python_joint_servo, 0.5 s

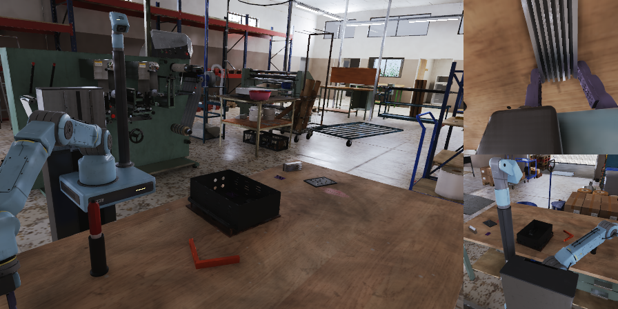R joints 38 65 -4 60 6 51 -64, 626 -428 26, 26 0 -97, -3 -100 0, 46. Torso joints 482. Base. Camera 1324 -483 559, -66 70 -28, 72 70 4
arm.servo_j([0.659, 1.140, -0.074, 1.054, 0.099, 0.895, -1.110])
arm.gripper.move(0.046)
torso.move(0.482)
base.move(0.000, 0.000, 0.000)

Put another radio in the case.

arm.servo_j([0.668, 1.079, -0.054, 1.199, 0.132, 0.797, -1.112])
arm.gripper.move(0.040)
